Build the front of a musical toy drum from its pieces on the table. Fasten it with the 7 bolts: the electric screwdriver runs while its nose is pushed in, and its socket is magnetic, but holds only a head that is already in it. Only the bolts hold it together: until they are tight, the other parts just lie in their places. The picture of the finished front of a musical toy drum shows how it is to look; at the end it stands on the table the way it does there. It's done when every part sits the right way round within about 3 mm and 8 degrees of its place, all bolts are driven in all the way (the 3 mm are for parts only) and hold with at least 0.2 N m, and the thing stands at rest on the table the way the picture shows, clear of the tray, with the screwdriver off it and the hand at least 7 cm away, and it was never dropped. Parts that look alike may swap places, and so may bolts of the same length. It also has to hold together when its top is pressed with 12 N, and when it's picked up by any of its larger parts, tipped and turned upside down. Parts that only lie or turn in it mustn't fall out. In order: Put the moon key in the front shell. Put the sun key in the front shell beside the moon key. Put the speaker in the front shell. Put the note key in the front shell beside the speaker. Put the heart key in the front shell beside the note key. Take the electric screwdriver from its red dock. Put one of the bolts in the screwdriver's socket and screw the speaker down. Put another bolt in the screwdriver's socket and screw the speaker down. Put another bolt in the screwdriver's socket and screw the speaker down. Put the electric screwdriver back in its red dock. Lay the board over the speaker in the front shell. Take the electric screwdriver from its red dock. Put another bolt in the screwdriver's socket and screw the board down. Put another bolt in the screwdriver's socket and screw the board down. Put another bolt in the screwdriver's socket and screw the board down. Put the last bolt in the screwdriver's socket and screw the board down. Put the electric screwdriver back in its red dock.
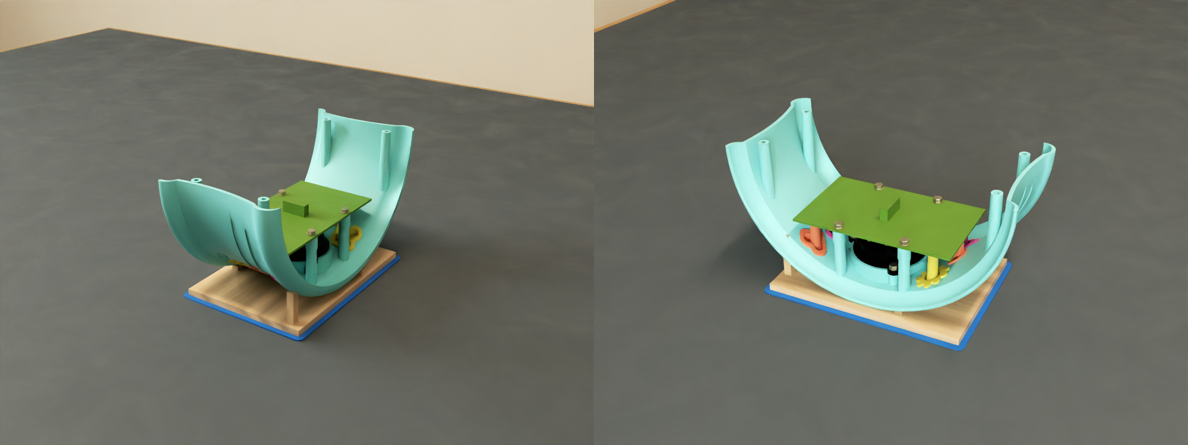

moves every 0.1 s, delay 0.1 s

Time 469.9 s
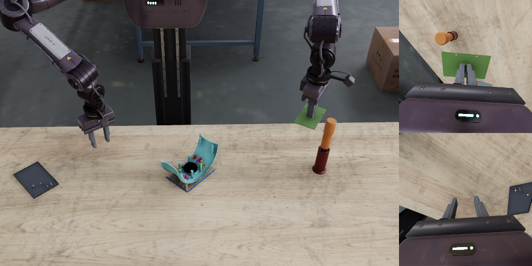C542 R414771538500600501419500442040e359664570 L585728522500600500449500414005e596644594

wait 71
R498500501500501500500 L499497501
R496501500500506500500 L499492501
R494502498500513500496 L496487501500503500500
R489503496500522500500 L487485501500511500500e497490495
R484505494499531500493 L475486501500520500500
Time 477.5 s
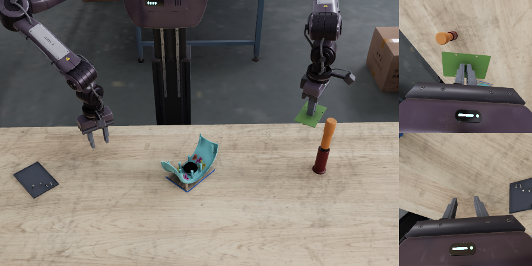C542 R413772537500600501413500450040e359664571 L585725522500600500448500415005e596643594

R480508490499537500500 L462492503500530499500
R479510490500540500496 L454497504500538500500e493492488
R479508490500541500500 L452498504500541500500
R480507491499542500497 L453499504500542500500
R481507491499542500500 L451500504500542500500
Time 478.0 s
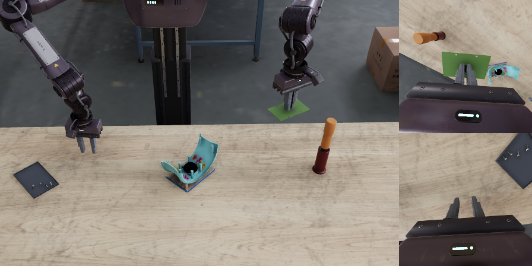C542 R402776531500600501403500525026e356668576 L562722523501600499406501466005e592638588

R480507492500541500496 L450500503500542501500e484489476
R480507491500541500500 L451502503500542501500
R481507490500542501497 L455508503500541500500
R480508491500542501500 L459519503500541500500
R480507491499541500496 L463528502500542501500e477502473
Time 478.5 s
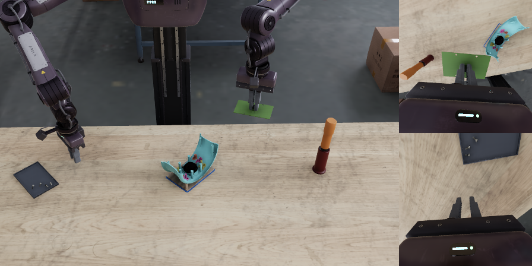C542 R391781526500600500451500587019e355672578 L536725525501600499411501545005e583634576

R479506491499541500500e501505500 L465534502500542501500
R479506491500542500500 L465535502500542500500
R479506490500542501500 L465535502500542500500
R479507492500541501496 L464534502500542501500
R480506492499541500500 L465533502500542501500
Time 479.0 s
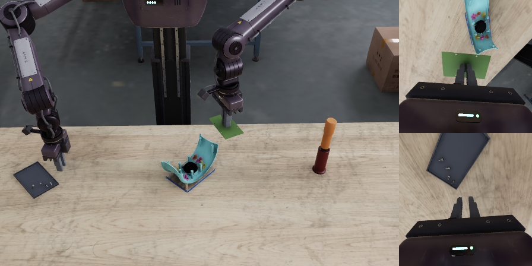C542 R379785520500600500528500596011e356676578 L516744525500600500471500596005e568639561

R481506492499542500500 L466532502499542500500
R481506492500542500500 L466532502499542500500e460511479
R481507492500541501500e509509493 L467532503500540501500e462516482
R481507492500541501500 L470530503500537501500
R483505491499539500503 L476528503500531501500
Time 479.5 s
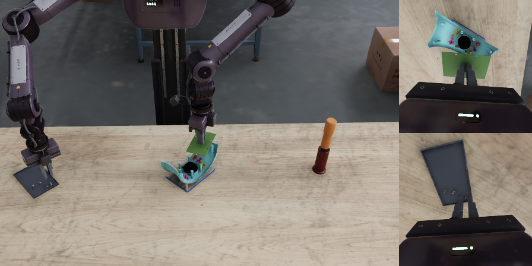C542 R369789516499600500584500554011e358680578 L499760526500600501541499591005e551644552

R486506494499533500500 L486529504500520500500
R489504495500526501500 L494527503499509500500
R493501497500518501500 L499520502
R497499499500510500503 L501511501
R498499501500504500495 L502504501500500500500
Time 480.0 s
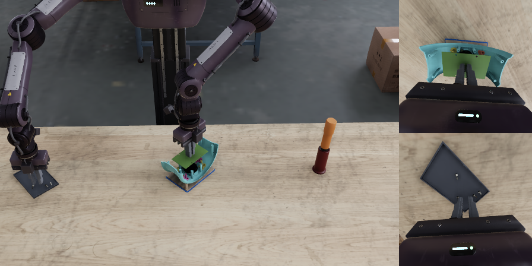C542 R361792511499600500600501500014e362684575 L491775527500600500568500573005e540653548

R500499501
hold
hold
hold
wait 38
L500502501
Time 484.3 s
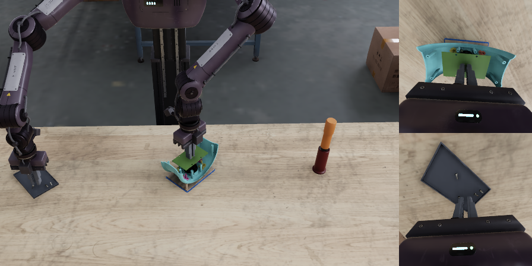C542 R360792511499600500600501496008e363684575 L492776527500600500568500573005e540654548

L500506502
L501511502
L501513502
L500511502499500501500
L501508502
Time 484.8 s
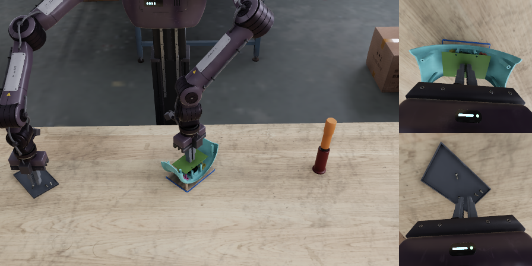C542 R360792511499600500600501496008e363684575 L491782527500600500568500573005e539658548

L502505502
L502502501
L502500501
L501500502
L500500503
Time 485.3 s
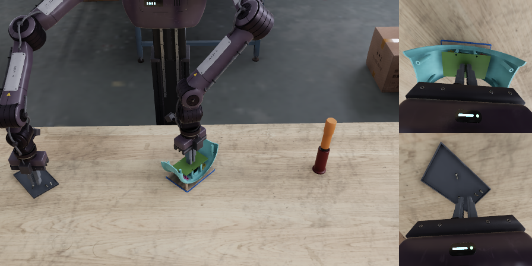C542 R360792511499600500600501496008e363684575 L492784528499600500568501573005e539659548

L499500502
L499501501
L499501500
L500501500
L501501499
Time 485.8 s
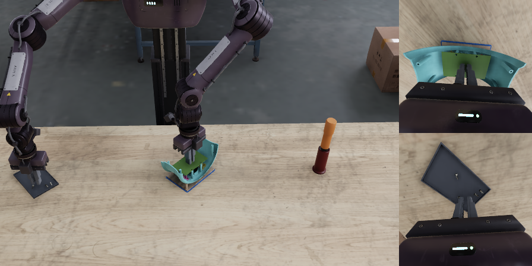C542 R360792511499600500600501496008e363684575 L491784528500600500568500573005e538659548

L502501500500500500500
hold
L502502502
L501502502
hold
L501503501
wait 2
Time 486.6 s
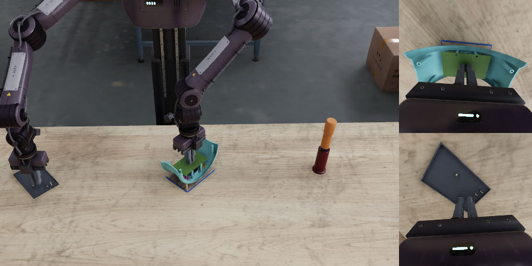C542 R360792511499600500600501496008e363684575 L491784528500600499568500573005e538659548

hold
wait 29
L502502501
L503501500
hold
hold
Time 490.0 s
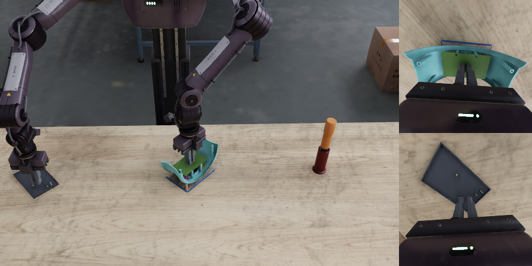C542 R360792511499600500600501496008e363684575 L492784527500600500568500573005e538659548

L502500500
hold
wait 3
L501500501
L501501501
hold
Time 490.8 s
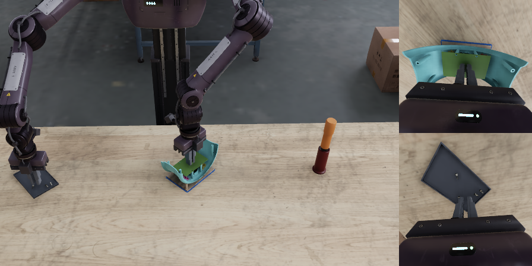C542 R360792511499600500600501496008e363684575 L492784527500600500568500573005e538659548

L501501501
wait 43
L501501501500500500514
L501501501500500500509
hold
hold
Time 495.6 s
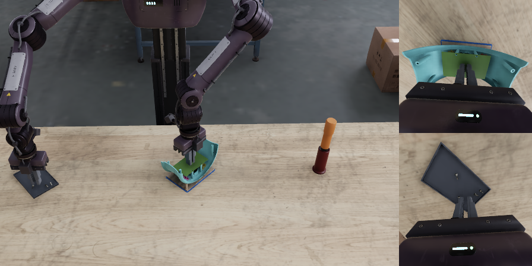C542 R360792511499600500600501496008e363684575 L492784527500600500568500573005e538660548

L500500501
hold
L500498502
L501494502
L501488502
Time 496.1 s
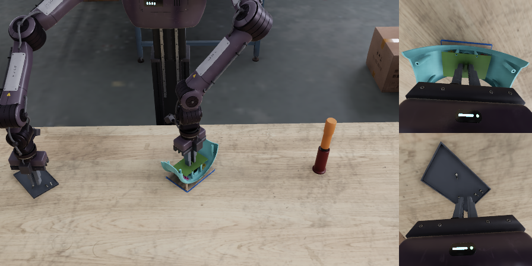C542 R360792511499600500600501496008e363684575 L491784527500600500568500573014e538660548

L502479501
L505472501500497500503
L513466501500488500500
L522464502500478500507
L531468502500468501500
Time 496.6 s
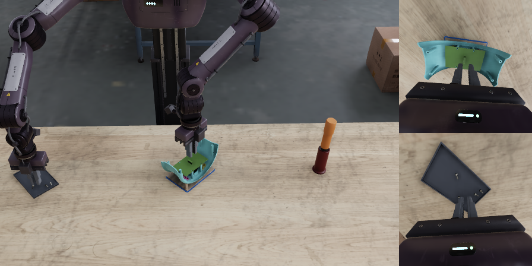C542 R360792511499600500600501496008e363684575 L495770528500600499558500581020e548649550

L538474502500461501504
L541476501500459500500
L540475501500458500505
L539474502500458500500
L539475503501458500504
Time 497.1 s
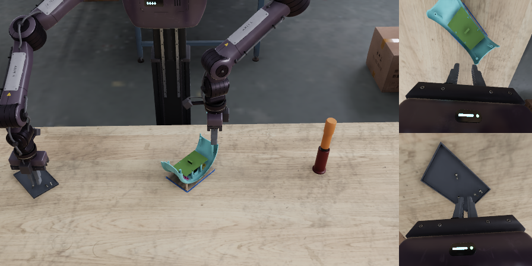C542 R360792511499600500600501496008e363684575 L515755528500600499487501599030e571644562

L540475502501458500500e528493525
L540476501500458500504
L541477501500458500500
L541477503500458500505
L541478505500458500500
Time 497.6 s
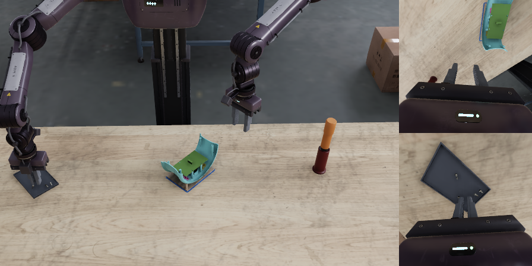C542 R360792511499600500600501496008e363684575 L537742528500600499419500559043e587642578

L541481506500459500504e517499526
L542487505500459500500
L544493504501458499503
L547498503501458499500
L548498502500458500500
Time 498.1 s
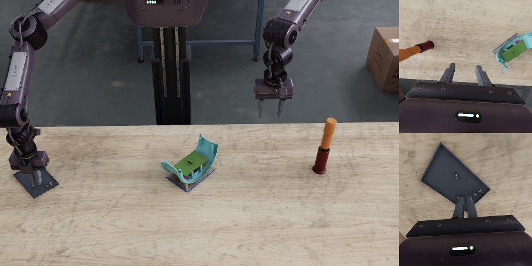C542 R361792511499600500600501496008e364684574 L560735530500600500401500483050e595644593

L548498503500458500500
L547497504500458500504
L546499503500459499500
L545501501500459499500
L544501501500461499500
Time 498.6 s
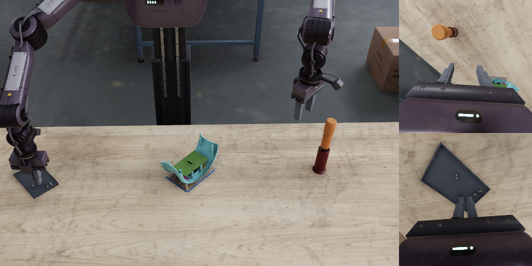C542 R361792511499600500600501496008e363684575 L587734531500600500444500417054e598648601

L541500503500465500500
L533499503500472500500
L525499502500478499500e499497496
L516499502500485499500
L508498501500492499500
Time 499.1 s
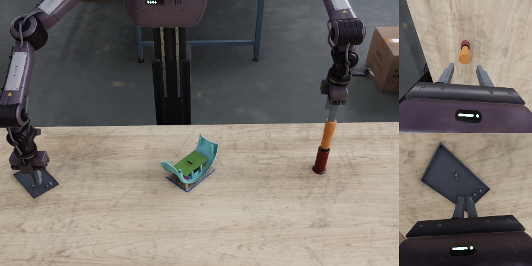C542 R361792511499600500600501496008e364683574 L605735531500600501494501400054e599648602

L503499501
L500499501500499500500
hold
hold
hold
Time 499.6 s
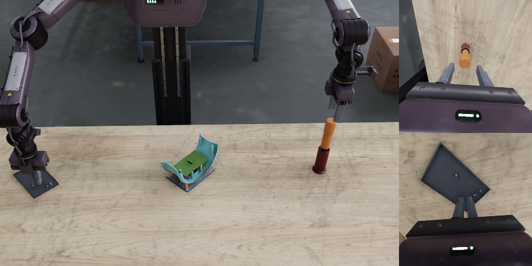C542 R361792511499600500600501496008e364683574 L607734531500600501502501400054e599648602

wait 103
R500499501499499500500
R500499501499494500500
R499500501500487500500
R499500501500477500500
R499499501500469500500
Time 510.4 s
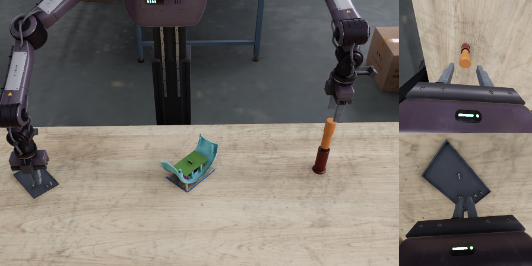C542 R361792511499600500599501517008e364683574 L607734531500600501502501400054e599648602

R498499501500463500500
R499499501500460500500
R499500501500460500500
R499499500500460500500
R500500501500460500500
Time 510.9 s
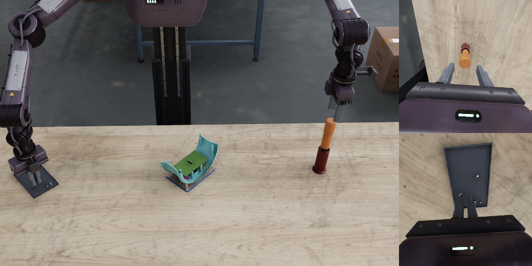C542 R360792511499600499562501579008e364680572 L607734531500600501502501400054e599648602

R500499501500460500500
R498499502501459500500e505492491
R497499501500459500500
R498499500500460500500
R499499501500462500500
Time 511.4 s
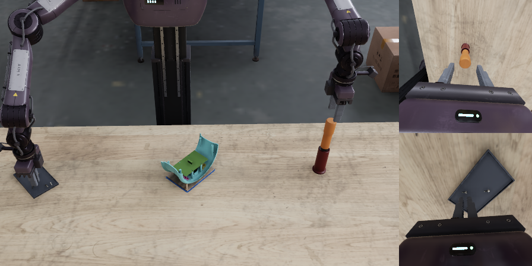C542 R360792511500600500489500599008e364676570 L607735531500600501502501400054e599648602

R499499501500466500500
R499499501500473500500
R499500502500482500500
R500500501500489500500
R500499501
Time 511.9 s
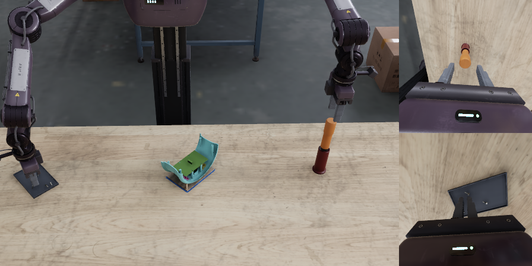C542 R359792511500600500448500585008e364674569 L607734531500600501502501400054e599648602

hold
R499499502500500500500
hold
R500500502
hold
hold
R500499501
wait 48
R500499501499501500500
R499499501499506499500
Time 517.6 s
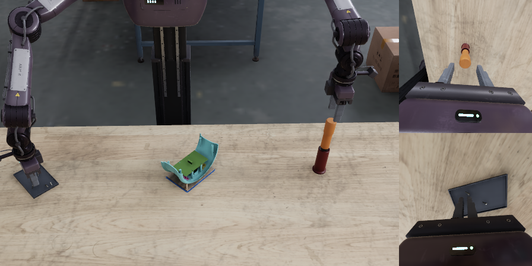C542 R360792511500600500446500584008e364674569 L607734531500600501502501400054e599648602

R499500502498512499500
R499499501496522499500
R498499500494530498500
R497499499493536497500
R497499499493539496500
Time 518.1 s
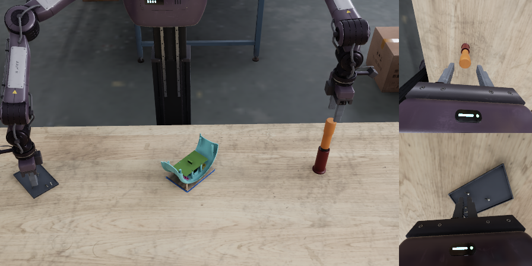C542 R359792510501600493482507598008e359675575 L607734531500600501502501400054e599648602

R497499499493540496500e492503512
R497499499493540495500
R498499499493539493500
R498499500493539492500
R498498499493539491500
